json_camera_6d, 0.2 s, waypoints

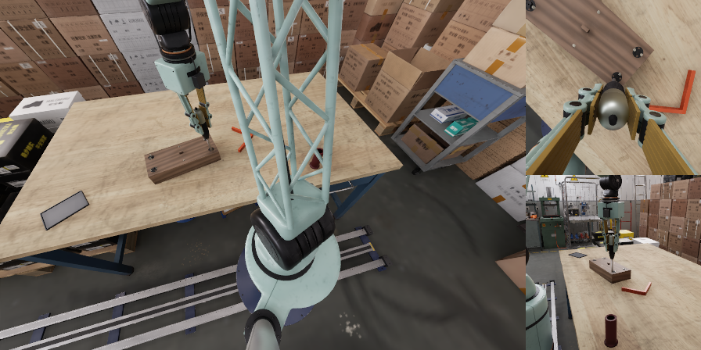R -237 -198 690, -2 56 83, 51 -71 49, 35. Base. Camera 668, 0 -57 -82
{"arm": {"position": [-0.237, -0.198, 0.690], "rotation": [-0.863, -0.427, 0.271, 0.506, -0.709, 0.492], "gripper": 0.035}, "base": [0.000, 0.000, 0.000]}

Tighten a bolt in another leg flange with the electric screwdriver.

{"arm": {"position": [-0.237, -0.196, 0.692], "rotation": [-0.863, -0.427, 0.271, 0.506, -0.708, 0.494], "gripper": 0.023}, "base": [0.000, 0.000, 0.000]}
